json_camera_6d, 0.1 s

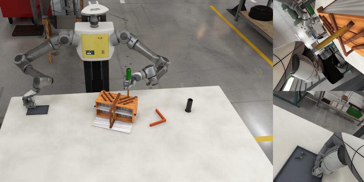R -783 125 1975, 6 90 43, -99 9 -5, 0, tips 19 44 122, 20 56 123, 7 47 75, -11 45 67. L -69 -14 1765, -31 64 -70, 95 15 -28, 0, tips 23 -65 115, 22 -42 71, 6 -40 72, -11 -39 64. Base. Camera 1333, 5 -80 -60
{"right": {"position": [-0.783, 0.125, 1.975], "rotation": [0.082, 0.429, -0.900, -0.995, 0.089, -0.048], "gripper": 0.000, "thumb": [0.019, 0.044, 0.122], "index": [0.020, 0.056, 0.123], "middle": [0.007, 0.047, 0.075], "ring": [-0.011, 0.045, 0.067]}, "left": {"position": [-0.069, -0.014, 1.765], "rotation": [0.074, 0.753, 0.654, 0.948, 0.150, -0.280], "gripper": 0.000, "thumb": [0.023, -0.065, 0.115], "index": [0.022, -0.042, 0.071], "middle": [0.006, -0.040, 0.072], "ring": [-0.011, -0.039, 0.064]}, "base": [0.000, 0.000, 0.000]}

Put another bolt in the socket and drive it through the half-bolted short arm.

{"right": {"position": [-0.783, 0.125, 1.975], "rotation": [0.081, 0.430, -0.899, -0.995, 0.088, -0.048], "gripper": 0.000, "thumb": [0.019, 0.045, 0.121], "index": [0.020, 0.055, 0.123], "middle": [0.007, 0.047, 0.074], "ring": [-0.011, 0.045, 0.067]}, "left": {"position": [-0.069, -0.012, 1.766], "rotation": [0.074, 0.752, 0.655, 0.948, 0.151, -0.280], "gripper": 0.000, "thumb": [0.025, -0.071, 0.110], "index": [0.022, -0.049, 0.061], "middle": [0.005, -0.050, 0.065], "ring": [-0.011, -0.047, 0.059]}, "base": [0.000, 0.000, 0.000]}
